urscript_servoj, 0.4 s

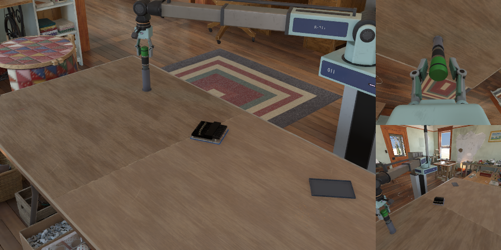R joints 59 90 258 258 0 -90 91, 548 -842 194, 0 -1 -100, 50 -87 1, 50. Torso joints 685. Base. Camera 1782 924 1040, -56 -66 -50, -76 65 -1
servoj([1.0359, 1.5786, 0.258, 0.258, 0.0022, -1.5715, 1.5866])
rq_move(122)
set_torso([0.685])
set_base([0.000, 0.000, 0.0000])

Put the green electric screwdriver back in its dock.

servoj([1.0364, 1.5839, 0.258, 0.258, 0.0018, -1.5764, 1.5861])
rq_move(106)
